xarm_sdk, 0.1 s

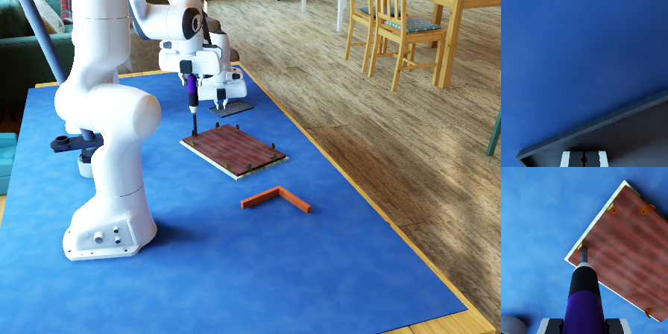R 331 100 206, 0 1 -100, 84 -54 -1, 32. L 474 331 15, 0 0 -100, 99 -14 0, 2. Camera 60 -1442 758, 25 84 -49, 96 -29 -2
right.set_servo_cartesian([331.0, 99.8, 206.3, -179.5, -0.3, 57.6])
right.set_gripper_position(335)
left.set_servo_cartesian([474.2, 331.2, 15.0, -180.0, 0.0, 82.0])
left.set_gripper_position(20)

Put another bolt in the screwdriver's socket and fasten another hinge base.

right.set_servo_cartesian([332.0, 97.9, 204.8, -179.3, -0.6, 57.5])
right.set_gripper_position(4)
left.set_servo_cartesian([474.1, 331.2, 19.0, -180.0, 0.0, 82.0])
left.set_gripper_position(0)
